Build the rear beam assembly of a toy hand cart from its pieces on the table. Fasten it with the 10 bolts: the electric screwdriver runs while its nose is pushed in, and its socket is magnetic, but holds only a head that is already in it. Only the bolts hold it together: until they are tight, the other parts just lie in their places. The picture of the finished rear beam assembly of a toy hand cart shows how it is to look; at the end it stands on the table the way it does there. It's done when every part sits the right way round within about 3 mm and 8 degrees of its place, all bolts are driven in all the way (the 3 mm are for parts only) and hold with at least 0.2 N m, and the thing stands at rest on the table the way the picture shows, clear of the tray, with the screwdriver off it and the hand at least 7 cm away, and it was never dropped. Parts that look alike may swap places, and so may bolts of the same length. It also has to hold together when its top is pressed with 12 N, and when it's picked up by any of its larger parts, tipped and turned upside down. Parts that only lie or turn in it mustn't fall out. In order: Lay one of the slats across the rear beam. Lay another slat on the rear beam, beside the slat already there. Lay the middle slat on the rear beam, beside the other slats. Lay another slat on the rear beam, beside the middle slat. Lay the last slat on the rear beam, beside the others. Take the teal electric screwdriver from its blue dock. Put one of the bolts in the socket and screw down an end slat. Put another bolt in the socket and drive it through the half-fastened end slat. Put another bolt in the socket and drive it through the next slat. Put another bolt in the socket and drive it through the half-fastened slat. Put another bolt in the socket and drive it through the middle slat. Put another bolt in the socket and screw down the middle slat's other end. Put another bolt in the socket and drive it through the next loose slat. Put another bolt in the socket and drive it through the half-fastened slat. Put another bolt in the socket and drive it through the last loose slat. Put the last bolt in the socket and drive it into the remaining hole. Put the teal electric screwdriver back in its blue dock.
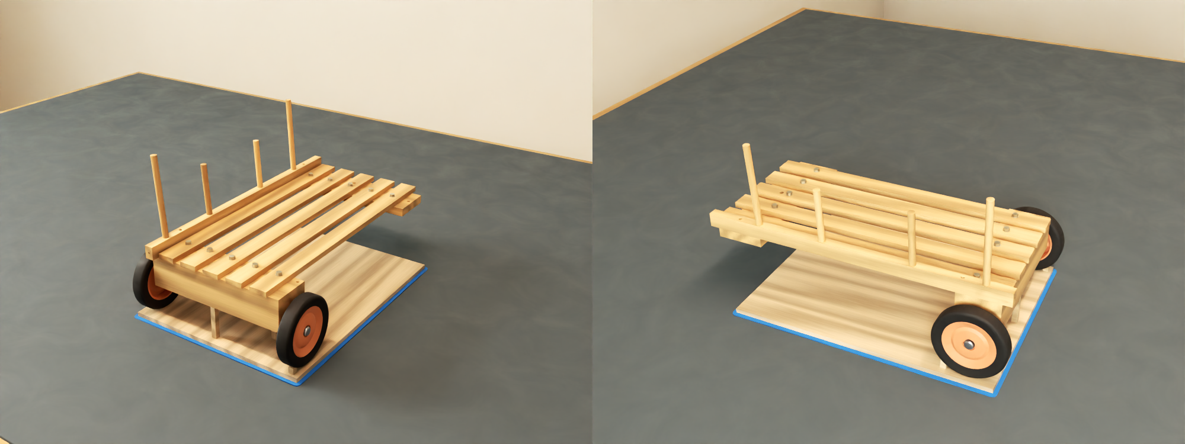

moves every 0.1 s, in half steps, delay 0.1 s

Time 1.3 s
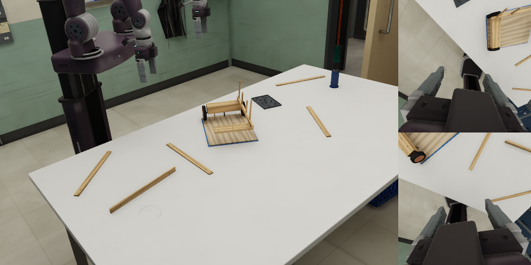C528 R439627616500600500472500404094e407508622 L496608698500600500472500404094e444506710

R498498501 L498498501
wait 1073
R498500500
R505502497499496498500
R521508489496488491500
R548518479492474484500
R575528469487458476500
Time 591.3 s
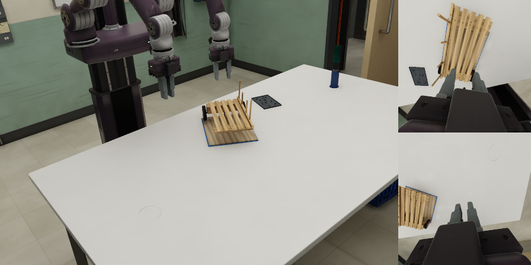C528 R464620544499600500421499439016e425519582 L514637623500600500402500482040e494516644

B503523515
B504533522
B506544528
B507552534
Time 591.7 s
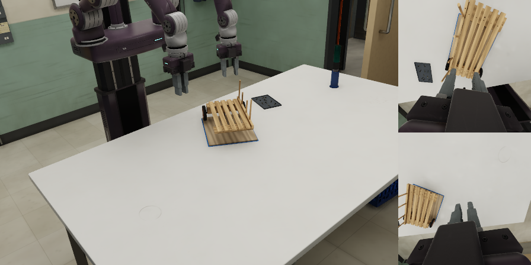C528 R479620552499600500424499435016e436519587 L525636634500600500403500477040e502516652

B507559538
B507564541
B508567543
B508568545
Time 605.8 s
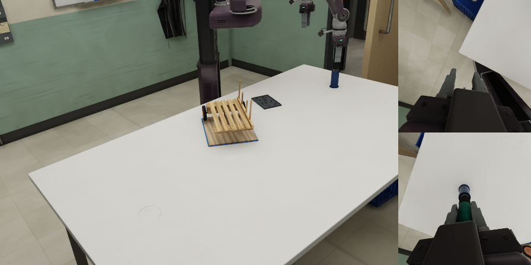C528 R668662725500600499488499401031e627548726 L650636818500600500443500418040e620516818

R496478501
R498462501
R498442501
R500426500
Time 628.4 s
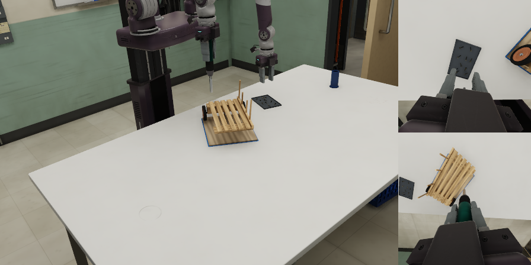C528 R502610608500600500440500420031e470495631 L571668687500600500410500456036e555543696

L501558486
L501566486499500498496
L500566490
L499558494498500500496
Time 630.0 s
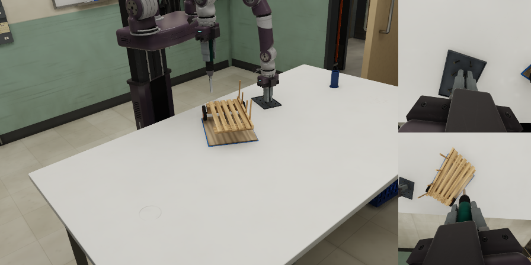C528 R502610607500600500440500420031e470495631 L572692683501600500410501456009e557567692

hold
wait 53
L498500501500502500500
L497504503500506500500
L496506501500508500500
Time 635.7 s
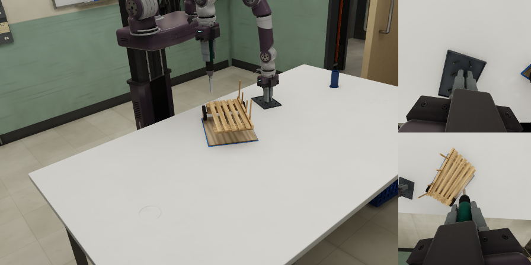C528 R502610607500600500440500420031e470495631 L572692683500600500410500457009e557567692

L496506501500508500500
L498506501500506500500
L498508501
L498508501
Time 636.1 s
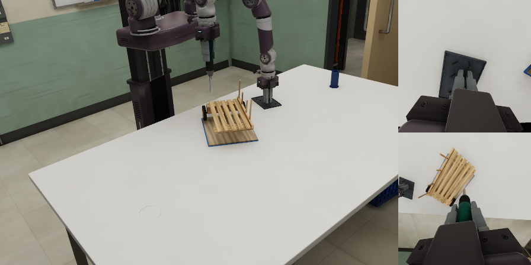C528 R502610607500600500440500420031e470495631 L571694683500600500407500462009e557569692

L500508502
L500506500
hold
L498502501
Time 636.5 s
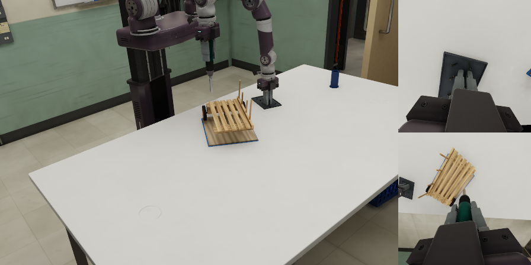C528 R502610607500600500440500420031e470495631 L572696683500600500407500462009e557571692

hold
L498502501
L500502502
hold
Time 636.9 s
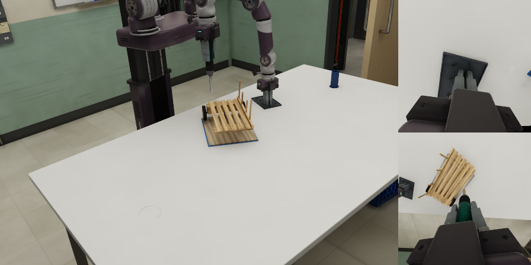C528 R502610607500600500440500420031e470495631 L571697683500600500408500462009e556571692

L498498501
hold
hold
hold
hold
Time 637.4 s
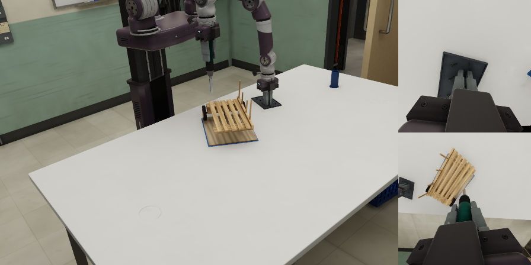C528 R502610607500600500440500420031e470495631 L571697683500600500408500462009e556571692

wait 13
L500498502500500500497
hold
L500498500500500500497
hold
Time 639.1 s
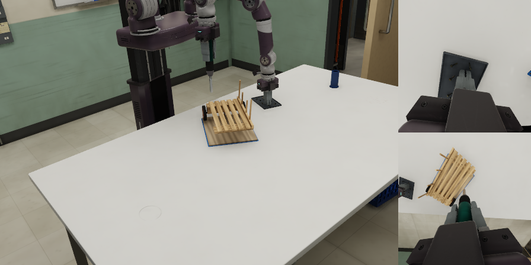C528 R502610607500600500440500420031e470495631 L571697683500600500407500462002e556571692

hold
L498498501498500500506
hold
hold
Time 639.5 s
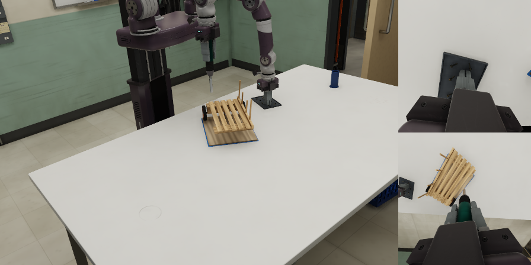C528 R502610607500600500440500420031e470495631 L571696683500600499408500462002e557571692

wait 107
L498496501
L498490501
L496480501500496500500
L492472498499490504500
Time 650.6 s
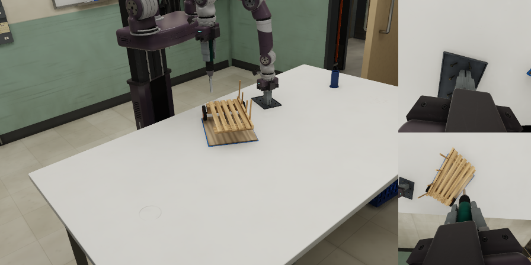C528 R502610607500600500440500420031e470495631 L571696683500600499408500462002e557571692

R499498506500498498500 L482466496496478507500
R499500512503496495500 L470462495493466513500
R502504527506490491500 L462460495492454517500
R502508542510484486500 L459462492493446521500
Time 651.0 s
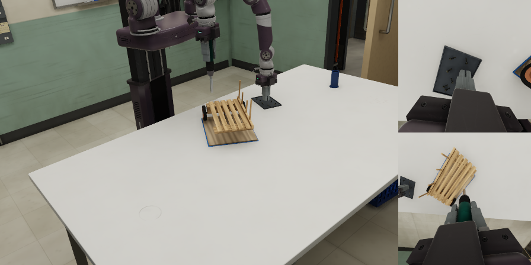C528 R502611609502600501441502419031e470495631 L568689682496600497415495448002e556564693

R503512558513476480500 L451462490494438527500
R504516571514472475500 L443462488493434529500
R502518577515470471500 L443462488495434532500
R500518576515470471500 L444460487498436533500
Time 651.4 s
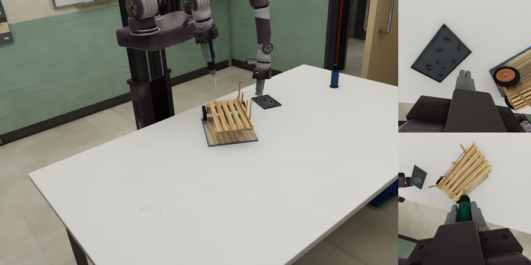C528 R503614620514598511455516412031e470495632 L559681680483598487446480418002e554557696

R499516572513472470500 L446460487500440533500
R500518570512472468500 L447462487502440533500
R502518570510474467500 L447462489505440538500
R504516571508474467500 L445458491509440541500
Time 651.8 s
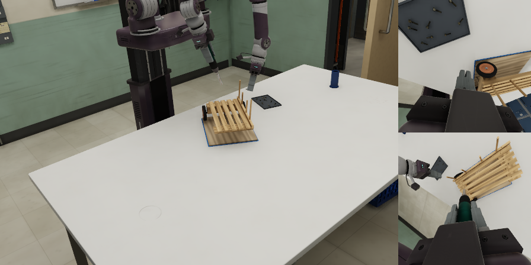C528 R504618635531592525480532407031e468500634 L548674677470592476493473404002e554552698

R504514571505476468500 L445458491511440542500
R505514567505478470500 L449460490511444542500
R507516557506482475500 L455466491510452537500
R508518543505486481500 L461472493509462533500
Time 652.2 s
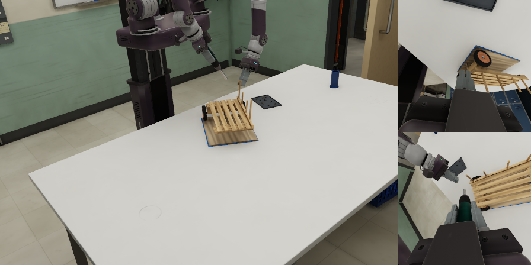C528 R506622650545582535504538407031e466508638 L537665675457584466540485410002e555548699

R509518531503492488500 L471478493508472527500
R510514519 L481486495506482518500
R507510512 L488492499502490509500
R504506507
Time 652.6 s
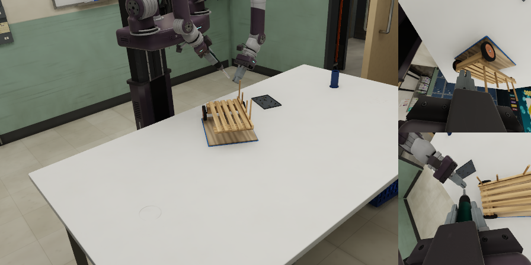C528 R508627656550577540513539409031e468514639 L531661673449577461560499420002e555548699

R501502504500500498500
hold
hold
hold
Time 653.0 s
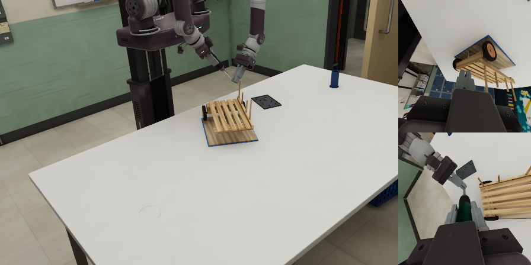C528 R509628657550576540513539409031e469516639 L530661673449576460562500421002e555548699

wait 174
L498498501
L493496504
L491492504
L491492502
L494490499
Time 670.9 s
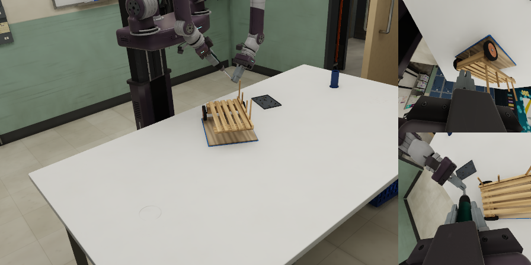C528 R509628657550576540513539409031e469516639 L530660674449576460562500421002e555547700

L496492499
L496492499
L496494499
L496496499
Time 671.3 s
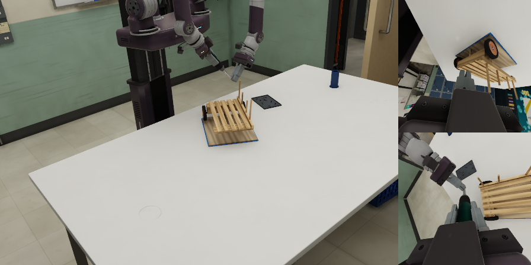C528 R509628657550576540513539409031e469516639 L529659674449576460562500421002e554546699

hold
L496496501
hold
hold
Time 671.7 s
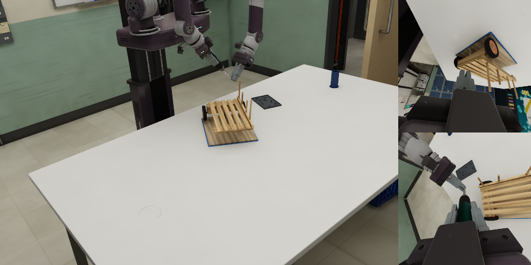C528 R509628657550576540513539409031e469516639 L528658674449576460562500421002e554545699

L498496500
L496496499
L498498501
R498498501
hold
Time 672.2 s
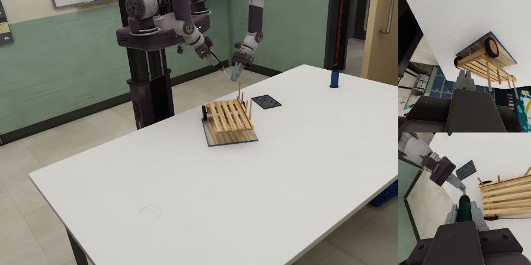C528 R509628657550576540513539409031e469516639 L528658673449576460562500421002e554545699

hold
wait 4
R498498501499498498500 L498498500
R498498501495492495500
R498496501492486492500 L497498497
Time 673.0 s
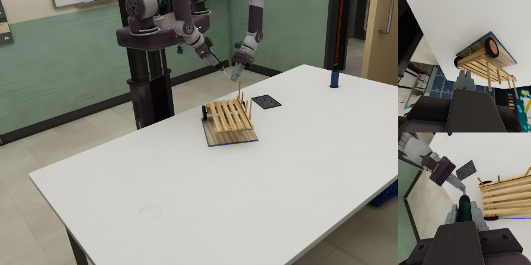C528 R509628657551576540514539409031e469516639 L528658674449576460562500421002e554545699

R498496500490482491500
R500498500488482491500
R500498502488482491500
R498498501488482491500 L498498500
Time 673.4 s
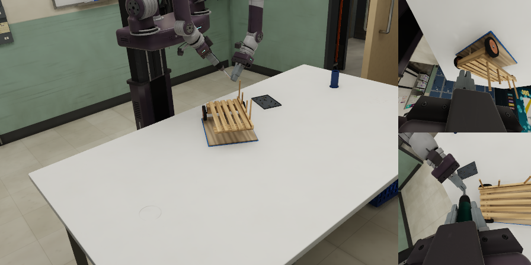C528 R509628657550576541527531409031e468516640 L528658673449576460562500421002e554545699

R498498501488482491500
R498498501488482489500
R498498501488482491500 L498498501
R498498501488482491500
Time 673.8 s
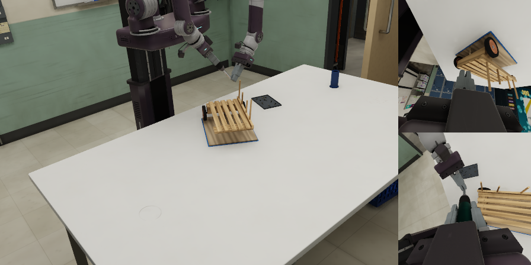C528 R509628657550576540540520411031e466516641 L528658673449576460562500421002e554545699

R498498501488482489500
R498498501488484491500
R498498501493490494500
hold
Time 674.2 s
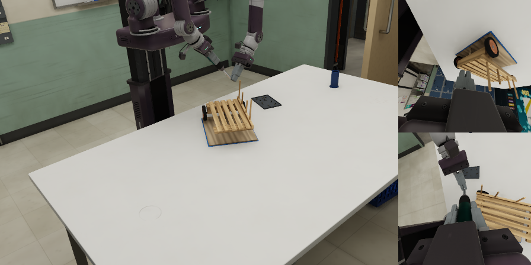C528 R509628658550576540553510416031e465516642 L528658673449576460562500421002e554545699

hold
hold
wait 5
R498498500496496499500
R498498500493488494500
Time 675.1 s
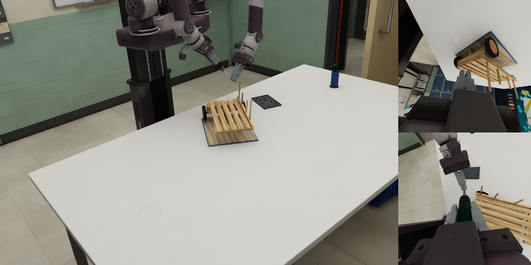C528 R508628658551576540554508416031e464517642 L528658673449576460562500421002e554545699

R498498501490484491500
R498498501488484491500 L500498500
R498498501488482491500
R498498501488482491500 L500496502
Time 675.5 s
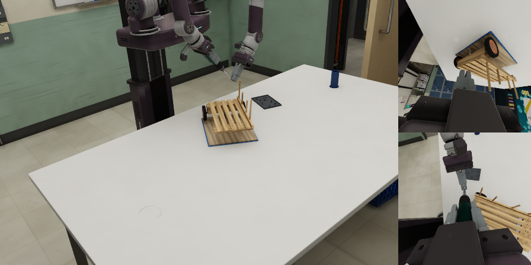C528 R509628657551576540562500422031e463517642 L528658673449576460562500421002e554545699

R498498501488482491500
R500498500489482493500 L498498501
R500498498491486496500
hold
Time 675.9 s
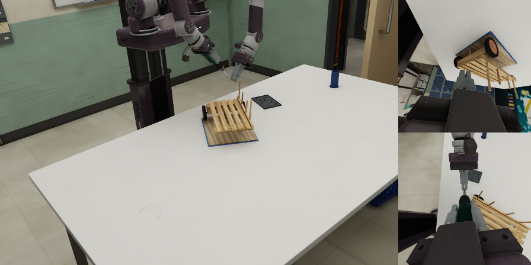C528 R509628657550576541572490431031e461518643 L528658673449576460562500421002e554545699

hold
hold
hold
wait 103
L498498500501502502500
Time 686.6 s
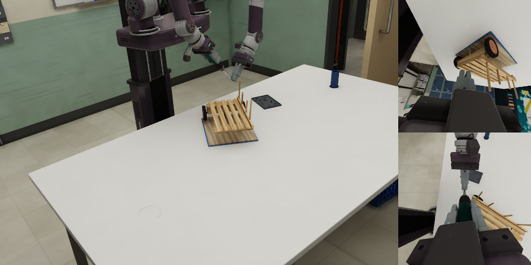C528 R509628657549577541574488434031e461518644 L528658673449576460562500421002e554545699

L498496501503506503500
L498496501505508505500
L496498501507510506500
L496498499507512506500
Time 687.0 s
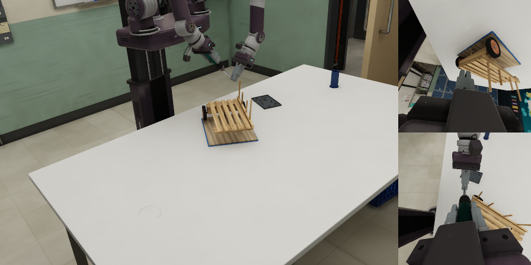C528 R509628657550577541574488434031e461518644 L528658673446576464558504419002e554545697

L498498500507512506500
L498496501507510506500
L500496502507510506500
R498498501500500500500 L500496502507510506500
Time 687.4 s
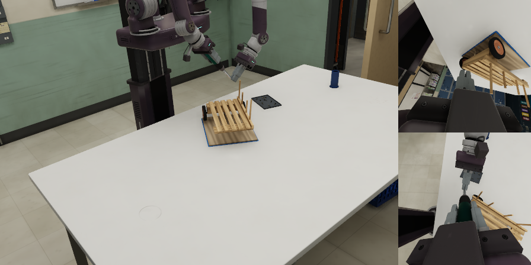C528 R509628657549577541574488434031e461518644 L528658673440575473551511415002e554546694

L498498501507510506500
L496498501505510505500
hold
hold
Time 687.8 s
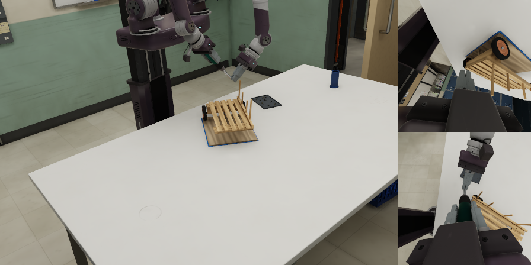C528 R509628657549577541574488434031e460518644 L528658673435574481544516412002e554547692

L500496502500500500500
hold
hold
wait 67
R498498500501504502500 L498498501498498500500
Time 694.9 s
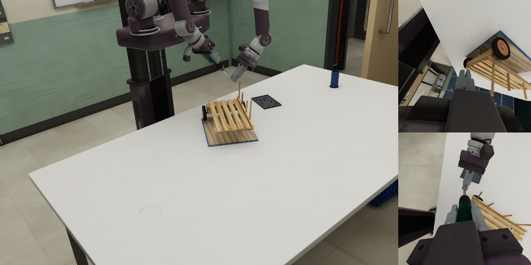C528 R509628657550576541574488434031e460518644 L528658673435574481544516412002e554547692

R498498500503506505500 L498498501497494497500
R498498500503506505500 L498498500497494497500
R498498501503506503500 L498498500497494497500
R498498501503506503500 L498498500497496497500
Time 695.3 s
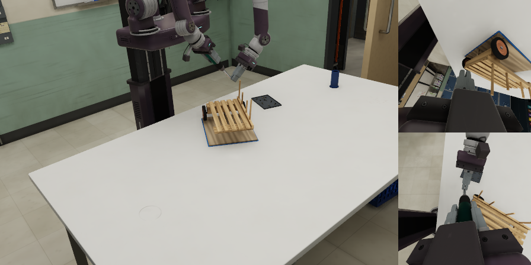C528 R509628657549577541572491431031e461518643 L528658673437575478547514413002e554547693

R498498501503506503500 L498498501495494497500
R498498501503506503500
R498498501503506503500e509496496 L500496502496494499500
R498498501503506503500 L500498500497494497500
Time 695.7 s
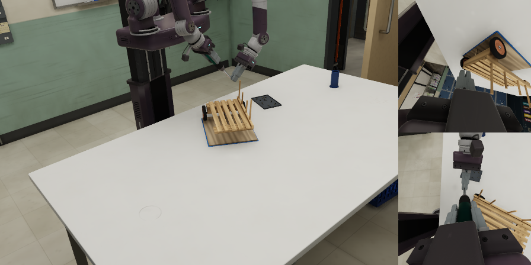C528 R509628657549577541569495427031e461518643 L528658673440575474551511414002e554546694

R498498501503506503500 L498498500497494497500
R498498501503506505500 L498498501497494497500
R498496501503506503500 L498498501495494497500
R498498501505506503500 L498498501495496497500
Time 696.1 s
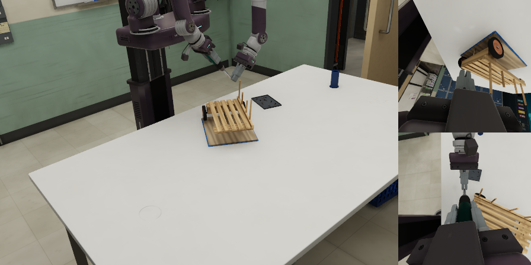C528 R509628657549577541565499424031e463517643 L528658673443576469555507417002e554545695

R498498501505506503500 L498498501497496497500
R498498501503506503500 L498498500497494497500
R498498501503506503500 L498498500497494497500
R498498501503506503500 L500498502497494497500
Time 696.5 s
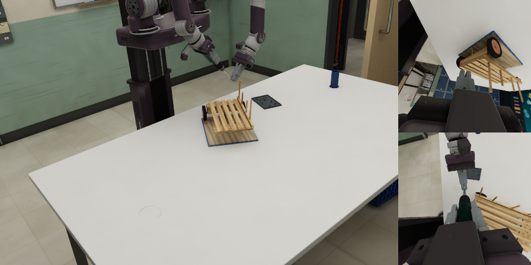C528 R509628657549577541562502421031e463517642 L528658673446576465558504419002e554545697

R498498501505506503500 L498498501497494497500
R500498500505506503500 L498498500497494497500
R500498500503506503500 L498498500497496497500
hold
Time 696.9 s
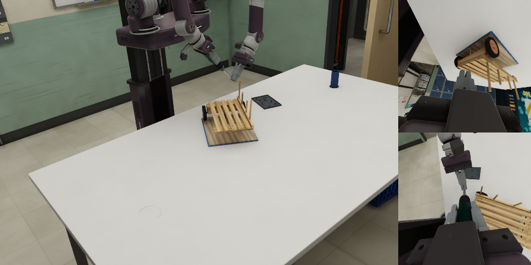C528 R509628657549577541558507419031e464517642 L528658673449576461561501421002e554545698

hold
hold
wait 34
R498498501502504500500
R498498501505508503500 L498496501
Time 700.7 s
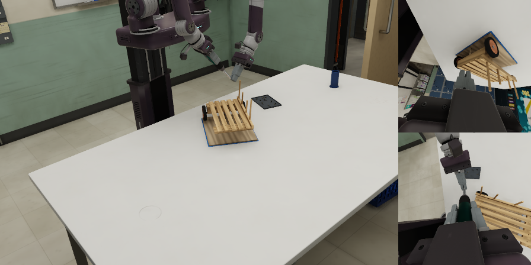C528 R509628657549577541557507418031e464517642 L528658673449576460562500421002e554545698

R500498502507510506500
R500498500507512506500
R498498500507512506500
R498498501507512506500
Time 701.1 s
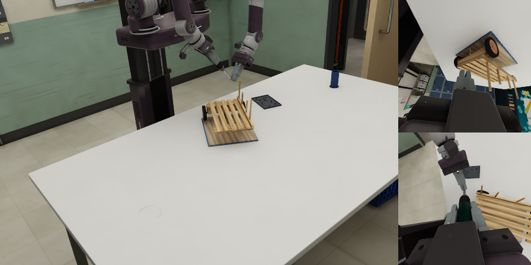C528 R509628657549577541551513415031e464517642 L528658673449577460562500421002e554545698

R498498501507512506500
R498498501507512506500
R500500500509512506500 L500496502
R500498500507512506500
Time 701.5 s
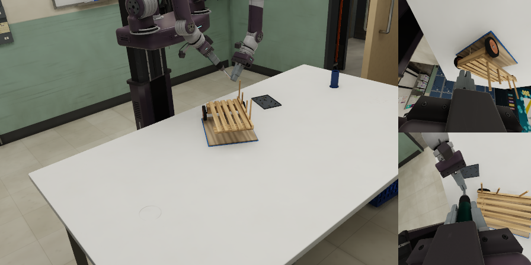C528 R509628657549577541543520412031e465516641 L528658673449576460562500421002e554545698

R500498500507512506500
R498498501507512506500 L496498501
R498498501507512506500
R498498501507512506500
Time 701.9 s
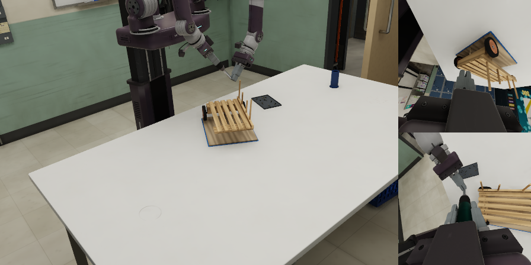C528 R509628657549577541534527410031e466516641 L528658673449576460562500421002e554545699

R498498500507512506500 L498500500
R498498500507512506500 L500500500
R498498500507512506500 L500498500
R498498500507512506500
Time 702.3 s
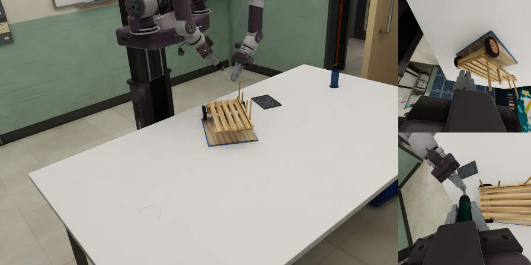C528 R509628657549577541525533409031e467516640 L528658673449576460562500421002e554545698

R496496499507512506500
R496496499507512506500
hold
R498498501 L499498504
